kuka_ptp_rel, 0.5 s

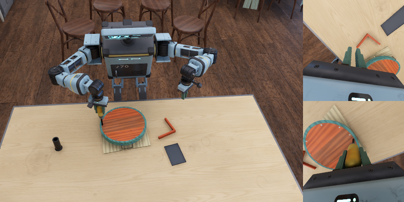R joints 119 42 -82 103 -87 98 -103, 508 -198 208, 0 0 -100, -28 -96 0, 35. L joints 132 64 -89 110 100 -101 -88, 461 340 256, 0 0 -100, 71 -71 0, 13. Torso joints 388. Base. Camera 1692 -21 1495, -69 8 -71, 10 100 3

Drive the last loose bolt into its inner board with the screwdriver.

R: PTP_REL {A1 1.80, A2 -0.41, A3 1.08, A4 -0.76, A5 1.43, A6 2.01, A7 1.40}
R: GRIP(20.4)
L: PTP_REL {A1 0.04, A2 0.15, A3 0.03, A4 0.21, A5 0.03, A6 -0.01, A7 0.07}
